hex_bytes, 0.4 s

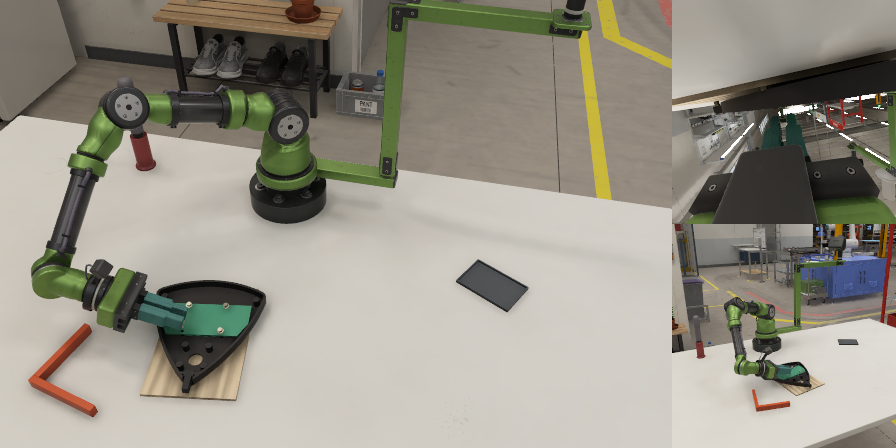R -272 819 674, 94 32 -13, 14 -1 99, 11. Camera 878, 0 67 74, 100 0 0

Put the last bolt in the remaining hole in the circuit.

8497F57ED7F47E9804FCC
